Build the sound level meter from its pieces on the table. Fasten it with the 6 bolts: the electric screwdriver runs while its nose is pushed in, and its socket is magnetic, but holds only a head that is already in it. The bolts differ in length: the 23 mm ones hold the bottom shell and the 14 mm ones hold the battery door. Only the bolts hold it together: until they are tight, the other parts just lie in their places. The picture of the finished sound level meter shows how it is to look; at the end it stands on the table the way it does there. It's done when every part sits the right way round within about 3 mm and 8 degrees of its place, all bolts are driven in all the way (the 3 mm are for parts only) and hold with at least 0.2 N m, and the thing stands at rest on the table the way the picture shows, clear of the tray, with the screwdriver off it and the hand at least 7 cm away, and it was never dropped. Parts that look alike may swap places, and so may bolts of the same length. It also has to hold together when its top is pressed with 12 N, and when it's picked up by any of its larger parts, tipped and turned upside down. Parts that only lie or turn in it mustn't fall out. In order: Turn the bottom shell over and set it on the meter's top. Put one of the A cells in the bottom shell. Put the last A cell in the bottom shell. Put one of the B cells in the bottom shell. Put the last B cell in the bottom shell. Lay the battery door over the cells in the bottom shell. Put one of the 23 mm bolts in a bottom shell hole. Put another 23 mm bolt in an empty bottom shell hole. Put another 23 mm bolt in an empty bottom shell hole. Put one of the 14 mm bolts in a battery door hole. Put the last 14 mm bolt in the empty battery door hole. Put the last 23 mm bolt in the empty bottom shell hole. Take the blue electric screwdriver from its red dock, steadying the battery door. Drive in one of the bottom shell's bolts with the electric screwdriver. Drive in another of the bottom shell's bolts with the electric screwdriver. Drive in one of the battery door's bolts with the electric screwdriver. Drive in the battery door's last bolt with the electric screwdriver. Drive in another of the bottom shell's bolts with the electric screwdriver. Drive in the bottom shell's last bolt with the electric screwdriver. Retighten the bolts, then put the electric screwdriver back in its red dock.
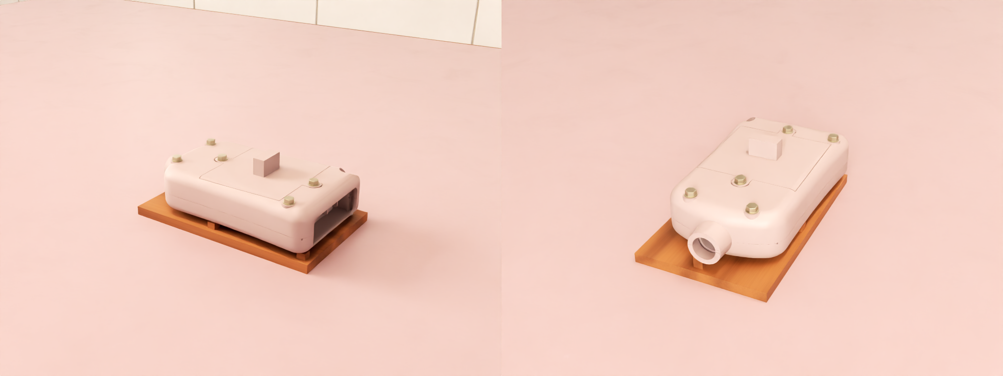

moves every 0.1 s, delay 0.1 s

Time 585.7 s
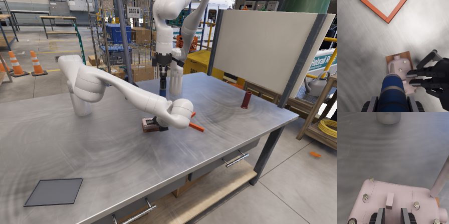C531 R491627432468560574592500540018e441557382 L499580447499600501503501400033e543475507

hold
L501504501
hold
L501505500
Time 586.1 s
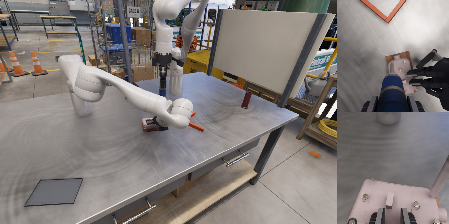C531 R491627432468560574592500540018e441557382 L499580447500600501503501400033e543475508

hold
hold
hold
hold
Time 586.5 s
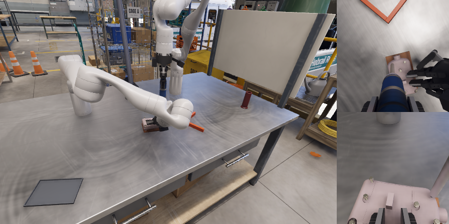C531 R491627432468560574592500540018e441557382 L499580447499600501504501400033e543475507

hold
hold
hold
L500505501
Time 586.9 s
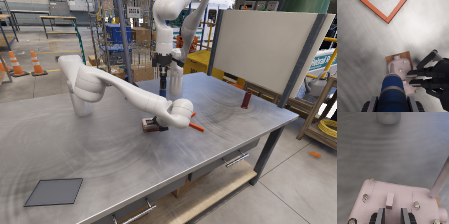C531 R491627432468560574592500540018e441557382 L499580447499600501503501400033e543475507

hold
hold
hold
hold
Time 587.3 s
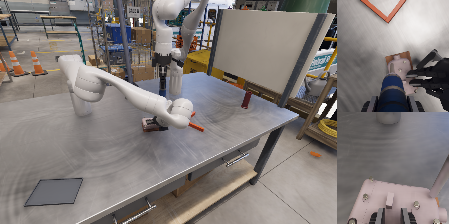C531 R491627432468560574592500540018e441557382 L499580447500600501503501400033e543475507

L501504501
hold
hold
hold
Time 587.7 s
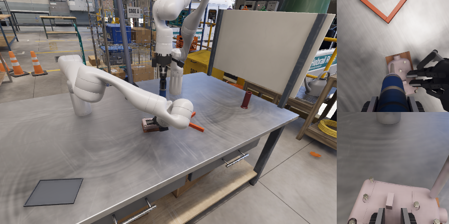C531 R491627432468560574592500540018e441557382 L499580447500600501503501400033e543475507

hold
L501504501
hold
hold
